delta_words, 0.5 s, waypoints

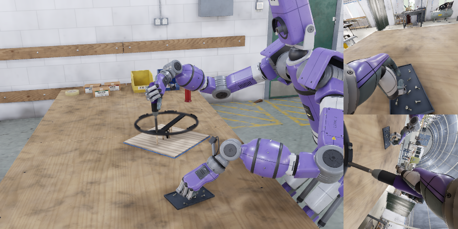R -138 390 1359, -87 40 -28, 32 3 -95, 0, tips 65 96 79, 21 39 87, 5 32 76, -11 27 62. L 32 626 1002, -24 90 36, 84 0 55, 5, tips 17 -32 106, 18 -61 108, 6 -44 74, -10 -40 66. Base. Camera 646, -1 32 95, 100 4 0

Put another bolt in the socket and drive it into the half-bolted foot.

R left 3 down 6 near 10 tipaway 4 tipright 1t499500501i500500492m500502491r500504493 L right 0 open 1t500500500i500501500m500500500r500500500 B500500500
